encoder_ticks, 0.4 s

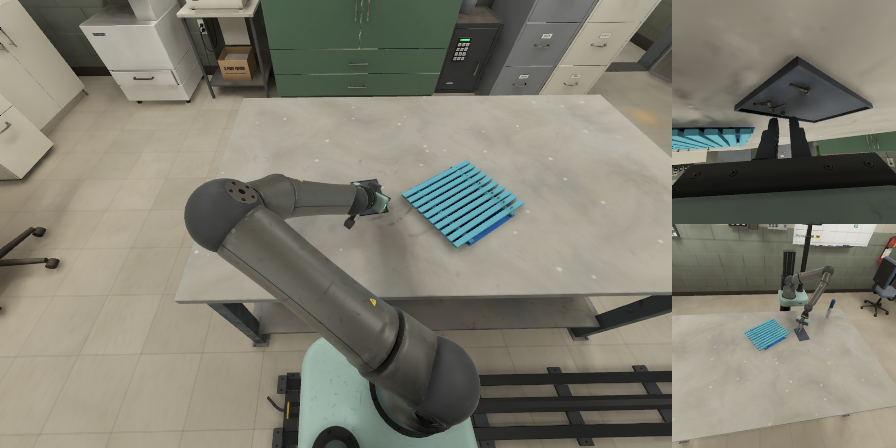R joints -64 61 -61 125 -21 -10 -88, 569 -2 27, 62 -45 -64, 59 80 1, 13. Torso joints 433. Base. Camera 5 149 674, 57 -1 -82, -2 -100 0
1319,2740,1356,3475,1809,1932,1043,13,433,0,0,2048

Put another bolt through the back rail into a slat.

1320,2754,1361,3473,1815,1926,1048,13,433,0,0,2048
